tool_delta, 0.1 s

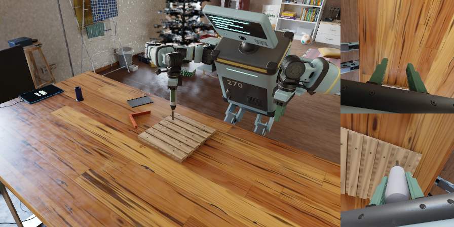R 21 648 1205, 0 100 0, 15 0 99, 37. L 443 551 880, 0 100 1, -63 1 -77, 41. Base. Camera 818, 0 53 85, 100 -1 0

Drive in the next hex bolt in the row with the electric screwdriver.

R500500505500500500490 L500500500500500500500 B500500500
